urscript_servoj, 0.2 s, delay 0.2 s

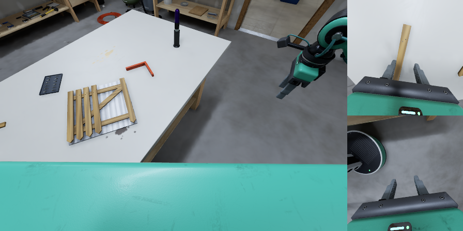R joints 77 75 -66 121 -88 101 -15, 459 -389 205, 0 -1 -100, 86 -50 0, 50. L joints 96 92 -108 55 -83 80 -100, 352 891 86, 0 0 -100, -88 -47 0, 50. Torso joints 562. Base. Camera 118 2 577, 52 0 -85, 1 -100 0
servoj([1.3369, 1.3114, -1.1588, 2.1069, -1.5335, 1.7621, -0.2593]) # right
rq_move(139) # right
servoj([1.6709, 1.6050, -1.8798, 0.9546, -1.4502, 1.3980, -1.7411]) # left
rq_move(138) # left
set_torso([0.562])
set_base([0.000, 0.000, 0.0000])

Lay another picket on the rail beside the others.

servoj([1.3352, 1.3115, -1.1600, 2.1021, -1.5344, 1.7606, -0.2643]) # right
servoj([1.6726, 1.6060, -1.8777, 0.9607, -1.4553, 1.3999, -1.7356]) # left
set_base([-0.022, 0.018, -0.0479])
